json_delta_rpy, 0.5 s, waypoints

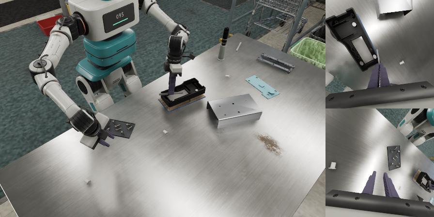R 500 -421 872, -14 40 -90, -17 89 42, 27. L 505 -12 888, 7 -16 -98, 81 -57 15, 4. Base. Camera 1119 -791 1745, -46 54 -70, 75 66 1

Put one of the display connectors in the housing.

{"right": {"position": {"x": 10.8, "y": -120.2, "z": -23.8}, "rotation": {"roll": -18.2, "pitch": -5.8, "yaw": -3.7}}, "left": {"position": {"x": 6.2, "y": 67.9, "z": -42.9}, "rotation": {"roll": 9.9, "pitch": 4.2, "yaw": 17.3}, "grip": 0.00}}
